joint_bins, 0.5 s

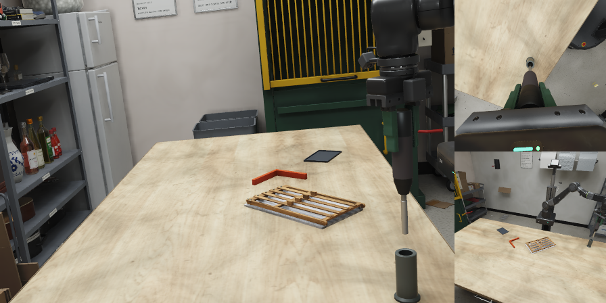R joints -64 54 37 1 88 121, 415 586 1066, -1 2 -100, -84 -55 0, 36. Torso joints 479. Base. Camera 612 1558 1312, 11 -97 -24, -99 -9 -11

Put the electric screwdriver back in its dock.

128 134 149 128 102 128 61 128 128 128 128
